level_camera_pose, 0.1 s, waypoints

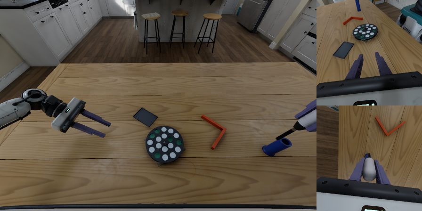R 447 308 195, -1 100 0, -3 0 100, 33. L -229 463 254, 81 57 -15, -18 0 -98, 42. Base. Head 0 50. Camera 550, 0 77 64, 100 0 0
R612577299499600500497500600033 L443616314581557485482500402042 B500500500 E500500

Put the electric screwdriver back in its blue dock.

R624578298500600500498500600000 B500500499
